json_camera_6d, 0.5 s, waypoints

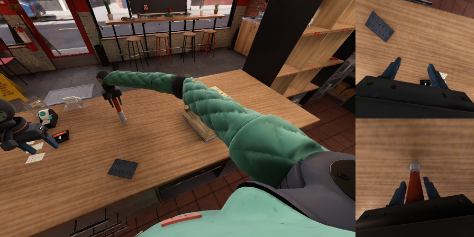R -438 -101 913, -1 69 72, -85 38 -37, 46. L -554 123 528, 0 69 72, -94 24 -24, 70. Base. Head -21 46. Camera 1522, 1 -69 -72
{"right": {"position": [-0.438, -0.101, 0.913], "rotation": [0.531, 0.618, -0.580, -0.848, 0.377, -0.373], "gripper": 0.046}, "left": {"position": [-0.554, 0.123, 0.528], "rotation": [0.336, 0.680, -0.652, -0.942, 0.240, -0.236], "gripper": 0.070}, "base": [0.000, 0.000, 0.000], "head": [-0.371, 0.802]}

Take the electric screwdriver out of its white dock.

{"right": {"position": [-0.439, -0.096, 0.919], "rotation": [0.530, 0.619, -0.580, -0.848, 0.379, -0.371], "gripper": 0.003}, "left": {"position": [-0.485, 0.172, 0.597], "rotation": [0.125, 0.718, -0.684, -0.992, 0.089, -0.087], "gripper": 0.009}, "base": [0.000, 0.000, 0.000], "head": [-0.370, 0.802]}
